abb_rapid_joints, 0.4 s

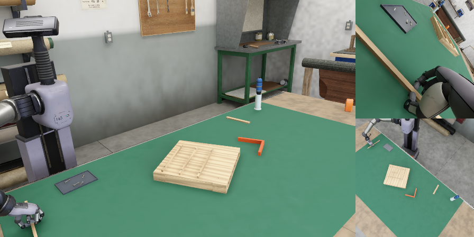R joints 99 64 50 58 -27 -66 -99, 497 -388 -4, 0 0 -100, 35 94 1, 0, tips 15 31 90, 16 49 91, 5 38 53, -9 36 47. Torso joints 665. Base. Camera 1356 -668 654, -57 73 -37, 80 60 -4
MoveAbsJ [99.3,64.0,49.9,58.3,-27.5,-65.7,-98.5], vmax, fine, tool0;
g_MoveTo 0.0;
Set_thumb [14.8,30.7,89.6];
Set_index [16.0,48.8,90.5];
Set_middle [5.2,37.6,52.7];
Set_ring [-8.7,35.9,47.2];
Set_torso [664.9];
Set_base [0.0,0.0,0.0];

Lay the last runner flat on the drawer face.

MoveAbsJ [102.2,65.0,49.3,59.8,-29.1,-66.6,-96.7], vmax, fine, tool0;
g_MoveTo 0.3;
Set_thumb [16.8,35.7,87.6];
Set_index [16.4,45.0,89.2];
Set_middle [5.2,37.6,52.6];
Set_ring [-8.7,35.1,47.4];
Set_base [0.0,0.1,0.0];
